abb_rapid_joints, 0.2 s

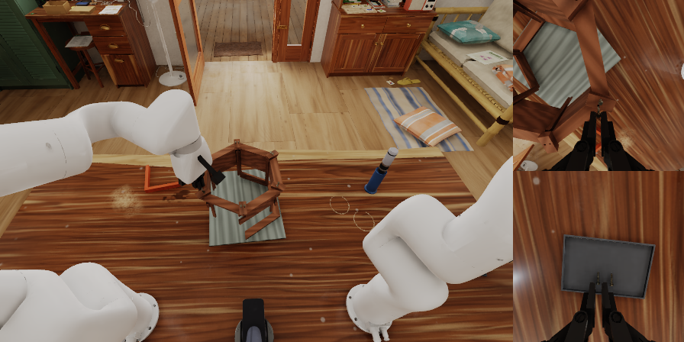R joints -69 13 -3 130 7 48 -162, 199 -717 59, 2 20 -98, 99 -10 0, 8. L joints 40 -23 -9 139 -4 64 -94, 365 152 228, 0 0 -100, -79 62 0, 6. Camera -83 -3 804, 64 -2 -77, -4 -100 0
T_ROB_R: MoveAbsJ [-69.2,12.9,-3.2,130.1,7.3,47.8,-162.0], vmax, fine, tool0;
T_ROB_R: g_MoveTo 8.0;
T_ROB_L: MoveAbsJ [40.5,-22.8,-9.1,139.1,-4.0,63.6,-94.1], vmax, fine, tool0;
T_ROB_L: g_MoveTo 6.0;

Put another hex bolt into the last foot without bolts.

T_ROB_R: MoveAbsJ [-68.7,12.7,-2.7,133.6,7.7,44.4,-162.0], vmax, fine, tool0;
T_ROB_R: g_MoveTo 9.0;
T_ROB_L: MoveAbsJ [40.5,-22.6,-9.2,139.5,-4.0,63.0,-94.1], vmax, fine, tool0;
T_ROB_L: g_MoveTo 0.1;
